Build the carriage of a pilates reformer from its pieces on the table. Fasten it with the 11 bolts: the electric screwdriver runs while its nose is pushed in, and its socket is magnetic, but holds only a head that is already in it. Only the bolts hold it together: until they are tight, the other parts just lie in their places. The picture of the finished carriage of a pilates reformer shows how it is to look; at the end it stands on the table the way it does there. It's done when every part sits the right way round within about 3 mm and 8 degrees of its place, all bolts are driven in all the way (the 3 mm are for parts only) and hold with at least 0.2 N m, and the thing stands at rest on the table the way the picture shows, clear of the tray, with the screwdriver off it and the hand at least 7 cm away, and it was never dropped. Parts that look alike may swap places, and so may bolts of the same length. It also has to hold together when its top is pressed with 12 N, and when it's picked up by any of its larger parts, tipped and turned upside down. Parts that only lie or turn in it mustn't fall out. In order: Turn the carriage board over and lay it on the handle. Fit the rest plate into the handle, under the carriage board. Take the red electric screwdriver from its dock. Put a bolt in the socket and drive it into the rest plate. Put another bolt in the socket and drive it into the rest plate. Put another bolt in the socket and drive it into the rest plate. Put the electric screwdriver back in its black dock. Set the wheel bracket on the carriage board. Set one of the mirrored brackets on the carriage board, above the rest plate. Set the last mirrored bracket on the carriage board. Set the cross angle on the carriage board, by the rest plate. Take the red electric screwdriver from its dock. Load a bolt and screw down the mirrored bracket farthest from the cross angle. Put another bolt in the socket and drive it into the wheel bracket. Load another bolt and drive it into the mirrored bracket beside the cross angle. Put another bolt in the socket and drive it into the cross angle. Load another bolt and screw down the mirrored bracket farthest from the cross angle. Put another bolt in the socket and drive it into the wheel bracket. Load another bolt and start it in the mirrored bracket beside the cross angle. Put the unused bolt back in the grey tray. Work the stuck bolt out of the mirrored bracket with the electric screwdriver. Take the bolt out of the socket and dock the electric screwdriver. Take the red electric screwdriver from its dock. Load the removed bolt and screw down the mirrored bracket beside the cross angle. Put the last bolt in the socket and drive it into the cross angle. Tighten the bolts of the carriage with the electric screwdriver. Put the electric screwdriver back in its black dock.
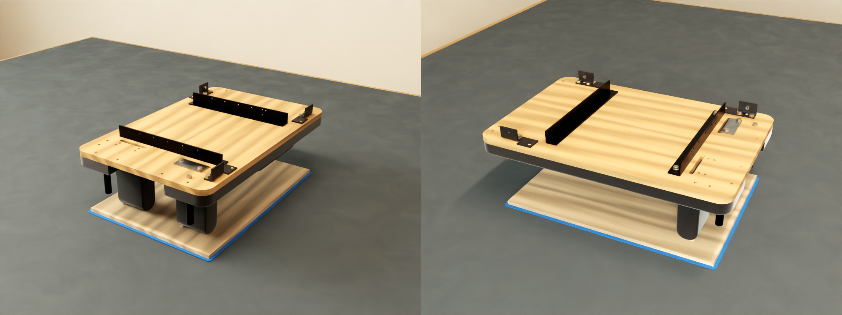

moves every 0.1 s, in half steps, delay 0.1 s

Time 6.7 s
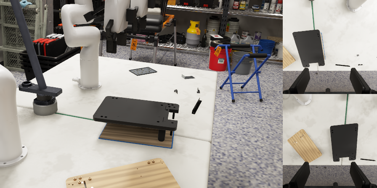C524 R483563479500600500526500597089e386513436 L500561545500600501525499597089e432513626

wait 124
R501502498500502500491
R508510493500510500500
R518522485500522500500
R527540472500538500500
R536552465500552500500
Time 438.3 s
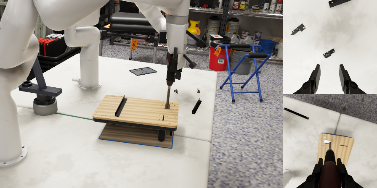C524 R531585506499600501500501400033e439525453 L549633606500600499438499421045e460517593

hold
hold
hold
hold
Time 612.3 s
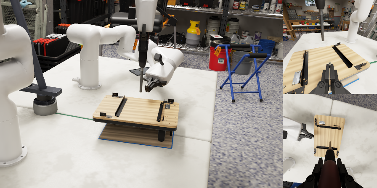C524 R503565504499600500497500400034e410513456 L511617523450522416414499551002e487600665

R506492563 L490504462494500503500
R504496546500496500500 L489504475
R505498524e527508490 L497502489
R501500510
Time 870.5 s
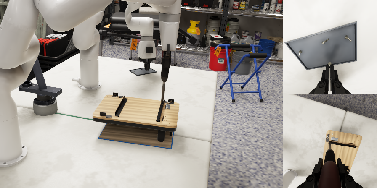C524 R526585517501600500500500400034e439526454 L515643671506598479595501532002e465517617

hold
R498512499
hold
hold
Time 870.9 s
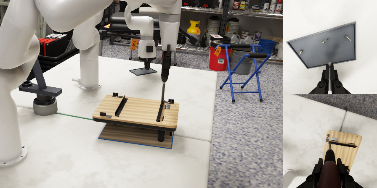C524 R526585517501600500500500400034e439526454 L515642671506598479595501532002e465516617

hold
hold
hold
hold
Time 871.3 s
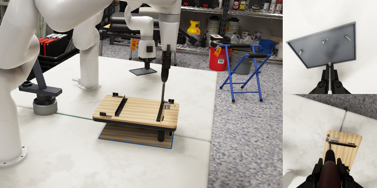C524 R526585517501600500500500400034e439526454 L515642671506598479595501532002e465516617

hold
hold
hold
hold
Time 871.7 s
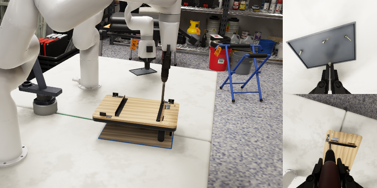C524 R526585517501600500500500400034e439526454 L515642671506598479595501532002e465516617

hold
hold
hold
hold
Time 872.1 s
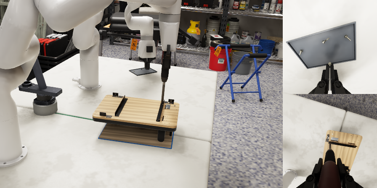C524 R526586517501600500500500400034e439526454 L515642671506598479595501532002e465516617

hold
hold
hold
hold
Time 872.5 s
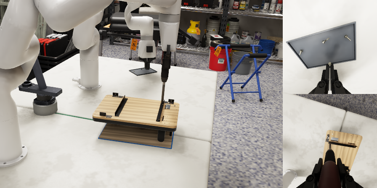C524 R526586517501600500500500400034e439526454 L515642671506598479595501532002e465516617

hold
hold
hold
L500498500
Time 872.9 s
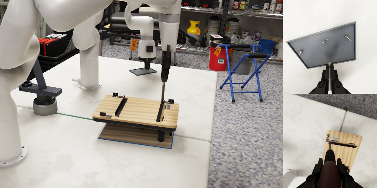C524 R526586516501600500500500400034e439526454 L515642671506598479595501532002e465516617

L502492501
L503484499500504500500
L505476491502514501500
R498510499 L505474480502526501500
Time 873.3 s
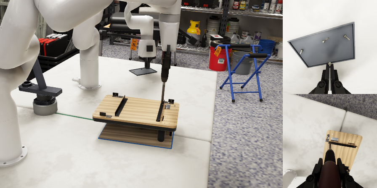C524 R526586516501600500500500400034e439526454 L515640671506598479595501530002e461515617

L506476469503542502500
L507482460506554501500
L514484451507566499500
R500510500 L513490445507574499500
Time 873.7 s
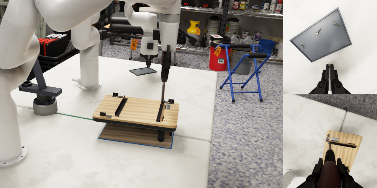C524 R526586516501600500501500400034e439526454 L517635664499598482600500497002e454513617

L517490443507578499500
R500510500501500503500 L516490444506576497500
L515490446506576497500
L516492444505578496500
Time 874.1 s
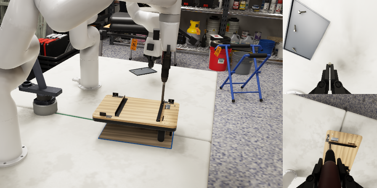C524 R526586517500600500500500400034e440526454 L520633651492599491578501438002e447512618

L514492443505576496500
R498512499 L513492445504574493500
L515492442503576490500
L512494442502574492500
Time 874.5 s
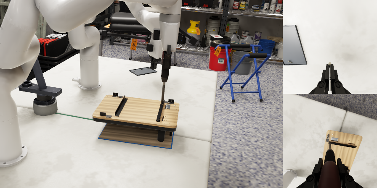C524 R526586516500600500500500400034e440526454 L523632641493600498540501408002e442512619

L515492442500578491500
R497512501 L515492442499578493500
L514492443498574492500e488502514
L517490443498576492500
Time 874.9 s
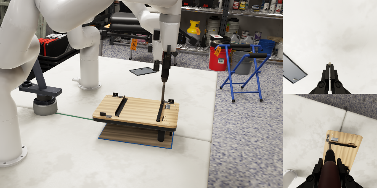C524 R526586517500600500500500400034e440526454 L526630629499600501485500401002e439512621

L517490443497578494500
R498514499 L517492438494578494500
L517494443494574494500
R496514500 L517492443492576493500
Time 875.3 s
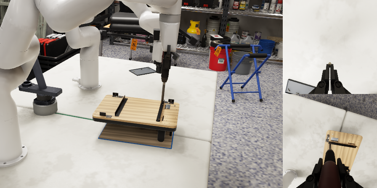C524 R526586517500600500500500400034e440526454 L530628615504600496428500430002e439512622

L516490444493576496500
L513490441491578495500
R498514499 L512492438490574497500
L508492438488568498500e522500494
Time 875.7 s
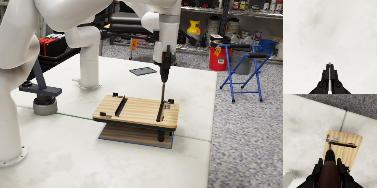C524 R526586517501600500500500400034e439526454 L533626604503599490404500472002e442512621

L499492428482560499500
L492492422474548501500
L480488410468536505500
L473480406462524506500
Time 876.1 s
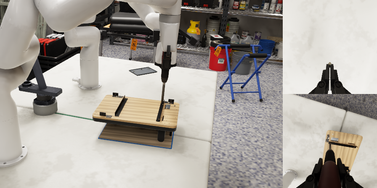C524 R526586516501600500500500400034e440526454 L533625588496597475401500512002e446512619

L466480398458520508500
L466482393457518510500
L464482397457516515500
R498512499 L462480400457514515500
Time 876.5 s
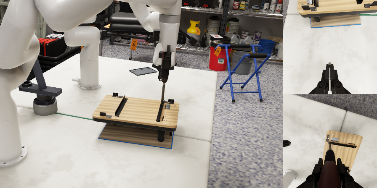C524 R526586516501600500500500400034e440526454 L527621567485585450404500527002e448512615

R498508499 L463480403457514515500
R498504499 L461480402458516517500
R498502499 L463480403460516518500e526518398
R498500499 L465482404460514518500
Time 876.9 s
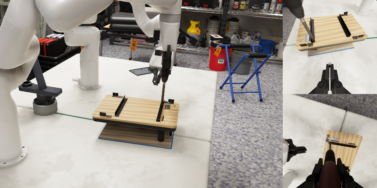C524 R526585516500600501500501400034e440526454 L519616544469562428408499539002e453514599

R497500501 L465482409461514519500
R497500501 L472484424469512519500
L478488441476510514500
L483494461483506509500
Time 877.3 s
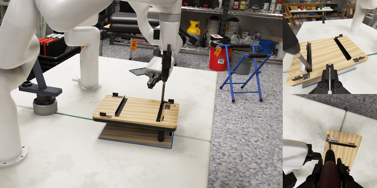C524 R526585516501600500500500400034e439526454 L513613528456542421412499548002e459519585

L492496482492502507500
hold
hold
hold
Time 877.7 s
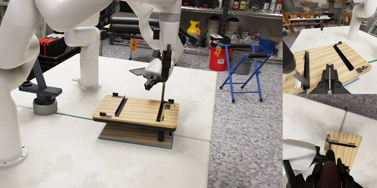C524 R526585516501600501500501400034e439526454 L512612524454536419413499549002e460520583

hold
hold
hold
hold
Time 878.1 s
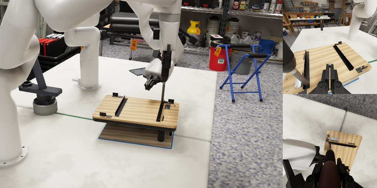C524 R526585516501600501500501400034e439526454 L512613524454536419413499549002e460520583

hold
hold
hold
hold
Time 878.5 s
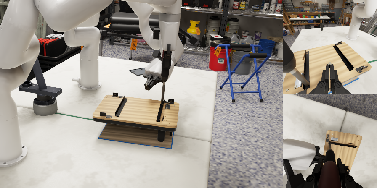C524 R526585516501600501500501400034e439526454 L512613524454536419413499549002e460520583

hold
hold
hold
hold
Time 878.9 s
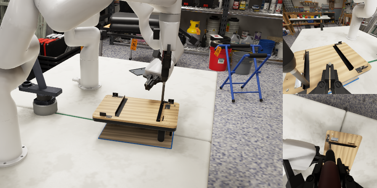C524 R526585516501600501500501400034e439526454 L512613524454536419413499549002e460520583

hold
hold
hold
hold
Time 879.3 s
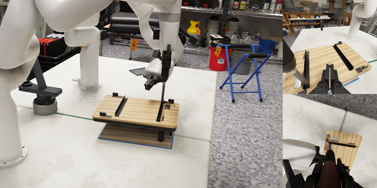C524 R526585516501600501500501400034e439526454 L512613524454536419413499549002e460520583

hold
hold
hold
hold
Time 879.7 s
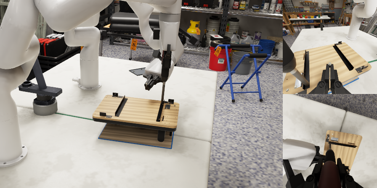C524 R526585516501600501500501400034e439526454 L512613524454536419413499549002e460520583

hold
hold
hold
hold
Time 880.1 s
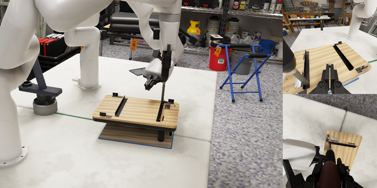C524 R526585516500600501500501400034e439526454 L512613524454536419413499549002e460520583

hold
hold
hold
hold
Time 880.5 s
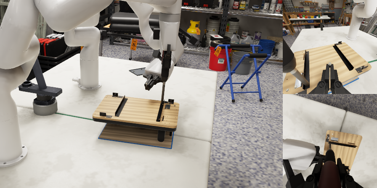C524 R526585516500600501500501400034e439526454 L512613524454536419413499549002e460520583

hold
hold
hold
hold
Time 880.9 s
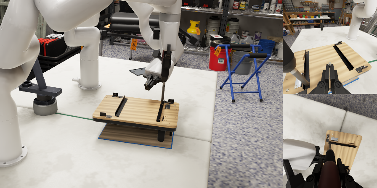C524 R526585516500600501500501400034e439526454 L512613524454536419413499549002e460520583

hold
hold
hold
hold
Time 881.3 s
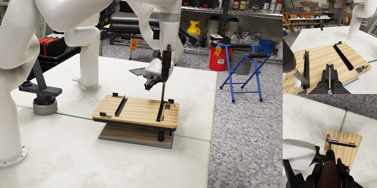C524 R526585516500600501500501400034e440526454 L512613524454536419413499549002e460520583

hold
hold
hold
hold
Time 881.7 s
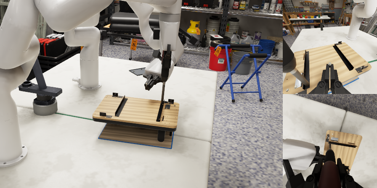C524 R526585516500600501500501400034e439526454 L512613524454536419413499549002e460520583

hold
hold
hold
hold
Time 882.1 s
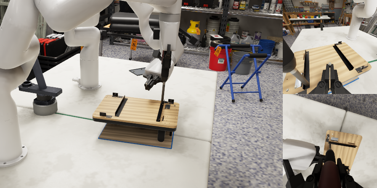C524 R526585516500600501500501400034e440526454 L512613524454536419413499549002e460520583

hold
hold
hold
hold
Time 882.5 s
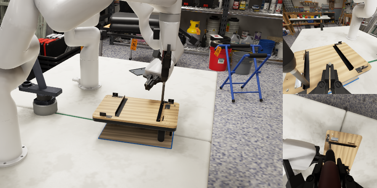C524 R526585516500600501500501400034e440526454 L512613524454536419413499549002e460520583

hold
hold
hold
hold
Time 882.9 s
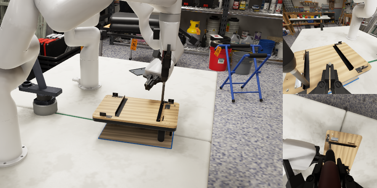C524 R526585516500600501500501400034e440526454 L512613524454536419413499549002e460520583

hold
hold
hold
hold
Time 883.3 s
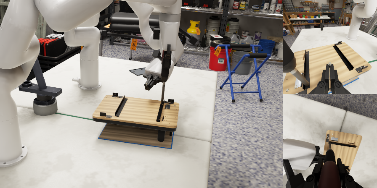C524 R526585516500600501500501400034e440526454 L512613524454536419413499549002e460520583

hold
hold
hold
hold
